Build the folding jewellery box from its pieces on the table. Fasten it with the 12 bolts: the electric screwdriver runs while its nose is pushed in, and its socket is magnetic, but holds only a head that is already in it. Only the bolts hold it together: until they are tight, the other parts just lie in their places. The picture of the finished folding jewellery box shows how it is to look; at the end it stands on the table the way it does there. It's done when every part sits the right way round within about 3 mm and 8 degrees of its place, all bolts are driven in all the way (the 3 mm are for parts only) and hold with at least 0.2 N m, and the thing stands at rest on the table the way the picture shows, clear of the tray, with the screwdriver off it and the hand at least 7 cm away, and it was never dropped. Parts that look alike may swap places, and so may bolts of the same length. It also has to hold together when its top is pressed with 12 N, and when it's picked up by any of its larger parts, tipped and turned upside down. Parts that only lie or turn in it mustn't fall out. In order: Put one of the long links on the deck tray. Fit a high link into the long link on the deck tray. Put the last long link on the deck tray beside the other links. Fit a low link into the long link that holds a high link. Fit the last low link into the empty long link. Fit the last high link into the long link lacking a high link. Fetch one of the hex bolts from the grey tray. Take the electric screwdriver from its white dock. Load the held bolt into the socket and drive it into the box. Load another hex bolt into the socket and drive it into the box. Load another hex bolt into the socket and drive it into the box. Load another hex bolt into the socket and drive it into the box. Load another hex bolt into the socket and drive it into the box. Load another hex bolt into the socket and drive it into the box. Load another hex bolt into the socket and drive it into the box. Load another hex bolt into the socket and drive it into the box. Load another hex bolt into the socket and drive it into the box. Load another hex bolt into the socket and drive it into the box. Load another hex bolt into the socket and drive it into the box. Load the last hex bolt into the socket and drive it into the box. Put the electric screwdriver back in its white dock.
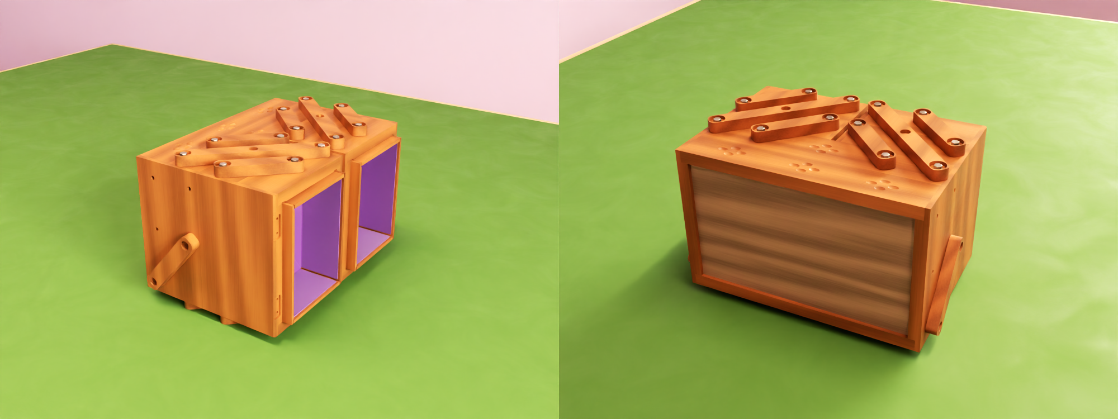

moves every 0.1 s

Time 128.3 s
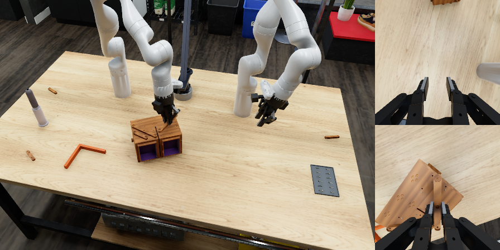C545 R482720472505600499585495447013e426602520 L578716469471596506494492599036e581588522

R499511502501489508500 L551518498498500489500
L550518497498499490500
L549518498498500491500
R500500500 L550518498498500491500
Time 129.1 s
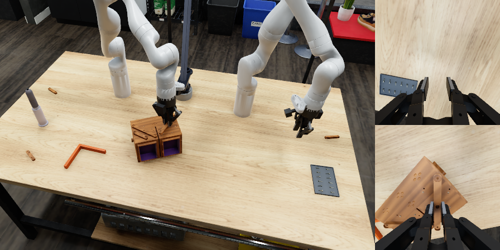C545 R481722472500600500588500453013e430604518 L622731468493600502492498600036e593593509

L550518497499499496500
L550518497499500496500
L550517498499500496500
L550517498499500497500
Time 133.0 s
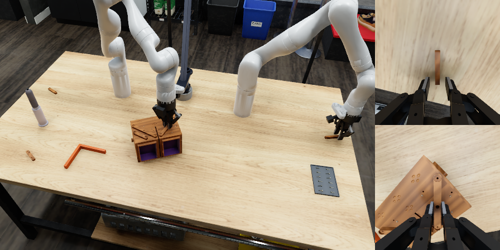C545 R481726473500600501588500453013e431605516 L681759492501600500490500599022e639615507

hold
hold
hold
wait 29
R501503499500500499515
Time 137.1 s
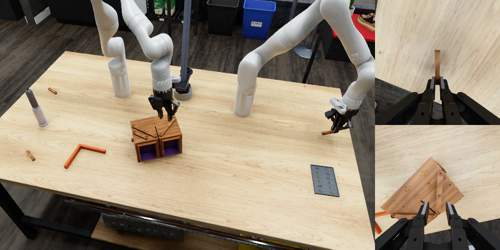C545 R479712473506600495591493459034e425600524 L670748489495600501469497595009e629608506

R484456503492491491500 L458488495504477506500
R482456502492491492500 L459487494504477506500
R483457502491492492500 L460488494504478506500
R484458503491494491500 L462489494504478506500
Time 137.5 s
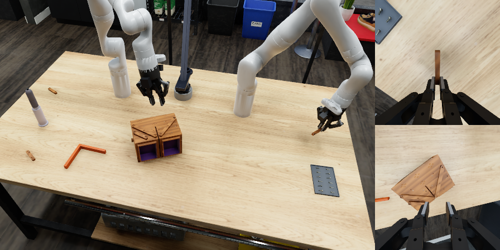C545 R471693474520597483593476473034e412591544 L653742486486599503439489578009e618603502

R486461502491496490500 L463489495505479505500
R488463500491498490500 L464489495505480505500
R493474499492499491500 L464489495506480505500
R498490497494500493500 L463488495506480505500
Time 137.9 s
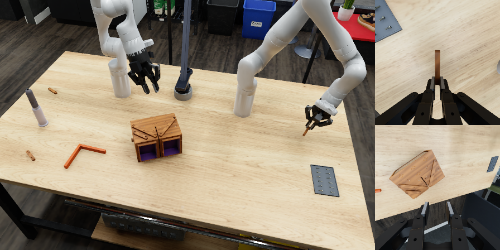C545 R467680475533590472590461480034e409587565 L637737484477597505419478554009e610600500

R500502497497500495500 L463487494506481504500
L464488494507481504500
L463489494507481505500
L464489495507481505500
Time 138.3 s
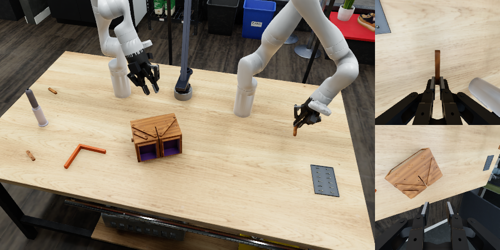C545 R467680474536589470588458480034e410587567 L621732481469595507409469526009e601597500

L465489495508481504500
L466490495508482504500
L467490496508483504500
L467490496508483504500
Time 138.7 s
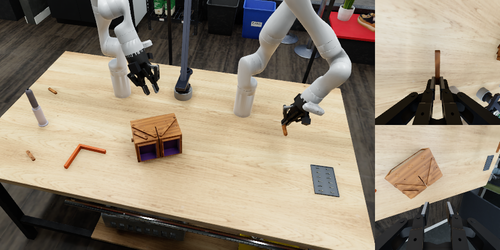C545 R467680474536589471588458480034e410587567 L606728479462592509408462496009e594595501

L466489495508483504500
L467488495509483503500
L468488496509483503500
L467488495509483504500
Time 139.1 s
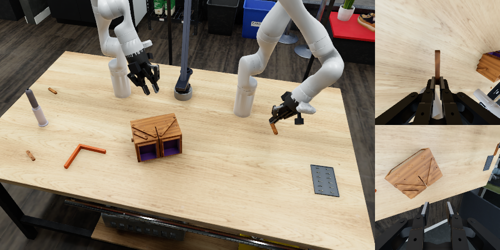C545 R467680474536589471588458480034e410587567 L592723477455589510414460468009e588593503

L467489494510483504500
L467489494510484503500
L469489495510485503500
L469489495510484503500
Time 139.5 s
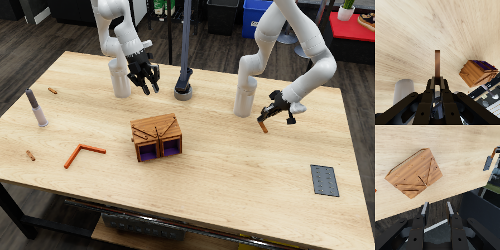C545 R467680474536589471588458480034e410587567 L578718474449585512427464442009e583592505

L469490495511484503500
L468491496511485503500
L468491496511485503500
L467490495511485503500
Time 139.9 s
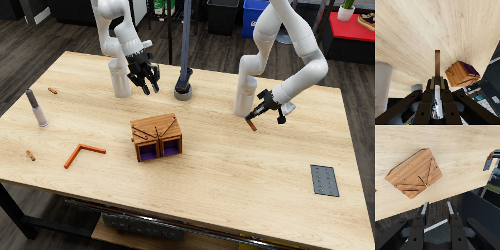C545 R467680474536589471588458480034e410587567 L564714472442580513444473421009e579592506

L468489495511486503500
L468489496512486503500
L468488495512486503500
L468488495512486502500
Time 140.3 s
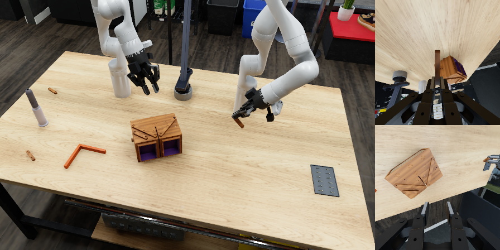C545 R467680474536589471588458480034e410587567 L550709470436576515464487408009e576591507

L468489494513486502500
L468490494513486503500
L468490494513486503500e490501497
L467490495514486502500
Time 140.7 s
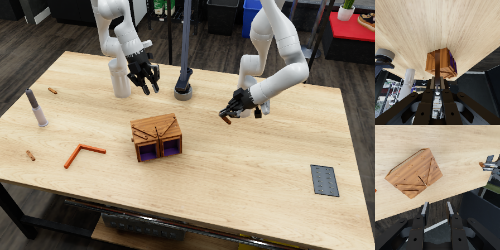C545 R467680474536589471588458480034e410587567 L536704467431570515484506401009e572591507

L467490496514487502500
L467489496514487503500
L467488496515487503500
L466488496515487502500
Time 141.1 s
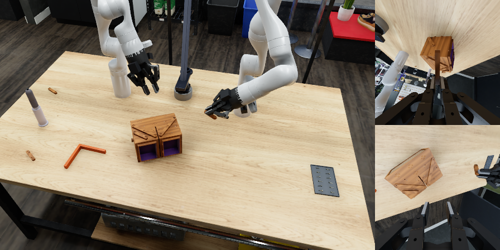C545 R467680474536589471588458480034e410587567 L521700466425564517503528404009e568592506

L466489496515488502500
L467489495516488502500
L467489494517488502500
L466490495517488502500
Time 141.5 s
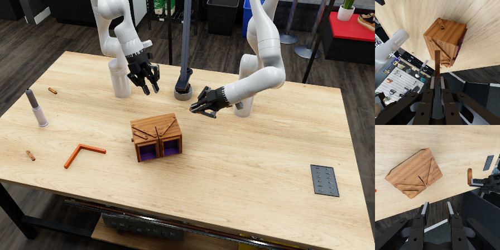C545 R467680474536589471588458480034e410587567 L507695463421558518518551416009e565592505

L464491495517488502500
L463491495518488502500
L463490496518488502500
L463491498519488502500
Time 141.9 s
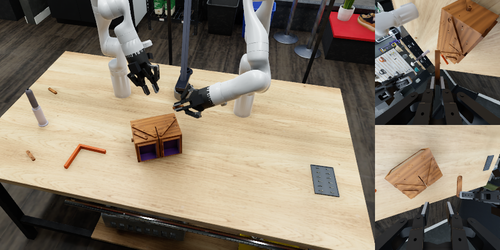C545 R467680474536589471588458480034e410587567 L490691462416551519530572438009e560594502

L461493501520488502500
L459495501521488502500
L464497502519490502500
L475499502513493502500
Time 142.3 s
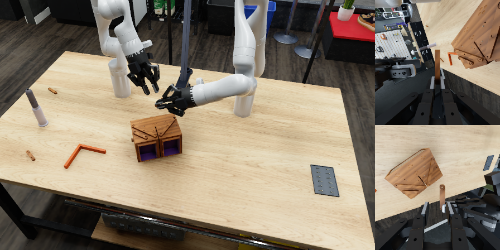C545 R467680474536589471588458480034e410587567 L474689462412543520535587466009e554596499

L486501501507495501500
hold
hold
L501499500500500500500
hold
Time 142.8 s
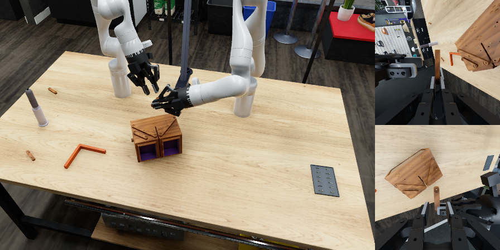C545 R467680474536589471588458480034e410587567 L472689463411542519536589471009e553596498

hold
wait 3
R501502499
R502505498500499501500
R504510497
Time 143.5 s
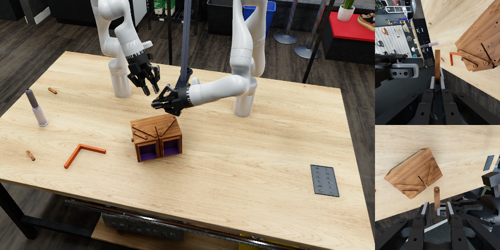C545 R468681473536589471589458481034e409587566 L472689463411542519536589471009e553596499

R506515495499498501500
R506517495
R504512496
R503506498
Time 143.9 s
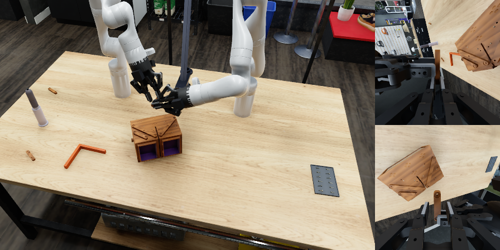C545 R470687471535589471589459483034e408588560 L472689463411542519536589471009e553596499

R501503499
hold
R499500500
R500499500500500500466
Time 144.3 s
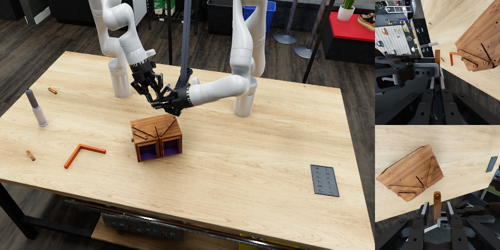C545 R470688471535589471589459483034e408588559 L472689463411542519536589471009e553596499

hold
R500500500
hold
hold
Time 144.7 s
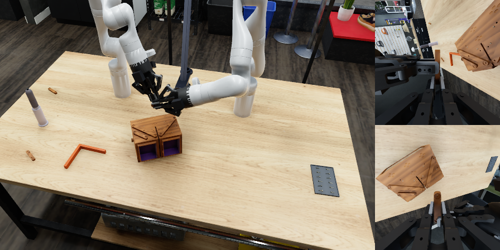C545 R470688471535589471589459483012e408588559 L472689463411542519536589471009e553596499

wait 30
L500500500500500500522
hold
hold
hold
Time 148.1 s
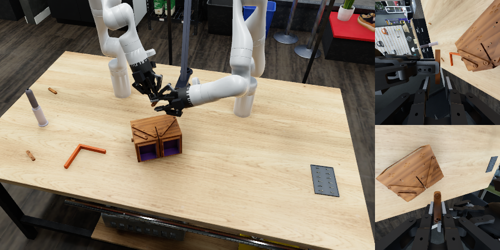C545 R470688471536589471589459483012e408588559 L472689463411542519536589471031e553596499

hold
L503499499
L507497498
L512497493497502503500
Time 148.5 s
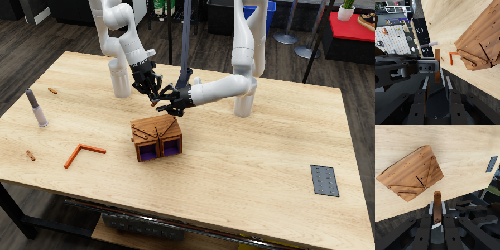C545 R470688471536589471589459483012e408588559 L474688462411542519535589470031e554596499

L516501488493504508500e508507479
R500499500501501498500 L514506485490505511500e510513467
R500498500503504494500 L505509488490505512500e510516463
R500496500506509490500e493501498 L498511491490504513500e509519462
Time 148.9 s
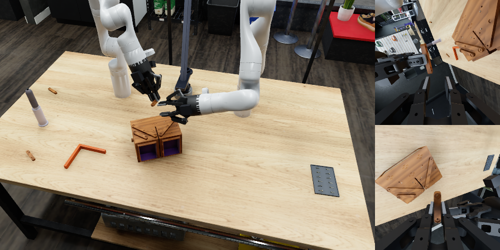C545 R470687471539588472586454477012e408588559 L478690457407530520519587455031e558600487

R500495500510513484500e486501495 L496511491491503513500e509521462
R501493500514516480500e482502492 L494509491492503513500e510523463
R500492499517518476500 L488502494494502515500
R501489499520519475500 L482494497496501518500
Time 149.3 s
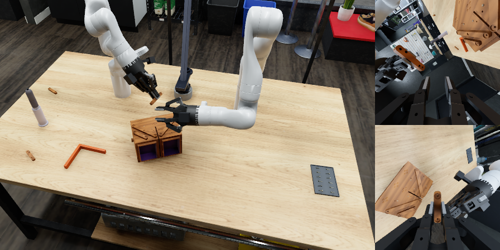C545 R470684471558579478560441446012e402589557 L474693454403512521499583445031e561610471

R500486499522519474500 L482491499499501515500
R499481498522517476500 L487492500501500510500
R498481497516512483500 L493494501
R498485498508505491500
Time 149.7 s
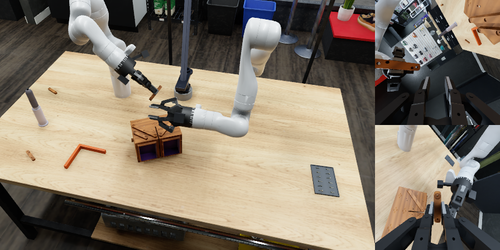C545 R469677471574565483529446421012e396590553 L469690453402500521488583445031e560617464

R499491499503501497500 L500499500500500501500
hold
hold
hold
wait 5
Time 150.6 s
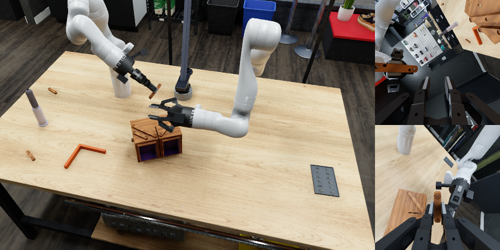C545 R469675470575564484528447420012e395590553 L469690453402499521487582445031e560617464

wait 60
R499499501501502500500 L502500500
R494496501505505502500 L507500499
R491496502510508504500 L515500497498500498500
R491501502513510506500e513497504 L525501495494500494500
